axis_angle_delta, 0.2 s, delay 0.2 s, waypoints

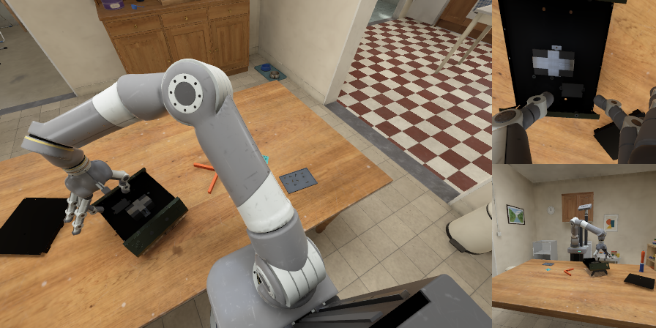R 508 398 161, 1 2 -100, -46 89 1, 72, tips 0 -49 175, 30 125 157, 0 46 178, -30 122 159. Base. Camera 8 125 781, 56 -26 -79, -42 -91 0

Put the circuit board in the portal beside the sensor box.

position: 0.1 -0.1 1.2; rotation: -0.79 0.52 -0.32 0.2; gripper: 7.1; thumb: 0.0 0.0 0.0; index: 0.0 0.0 0.0; middle: 0.0 0.0 0.0; ring: 0.0 0.3 -0.3
base: 0.1 0.0 0.0
